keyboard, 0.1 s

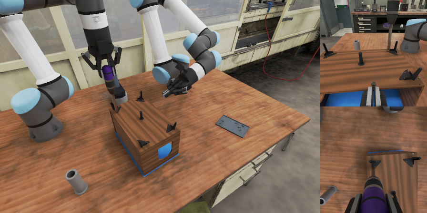R -198 272 538, 0 100 1, 86 -1 52, 34. L 26 419 603, -80 37 -46, -50 0 87, 2. Camera 1394, -1 64 77, 100 2 0

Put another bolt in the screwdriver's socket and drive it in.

R> r9 x10 L> x2
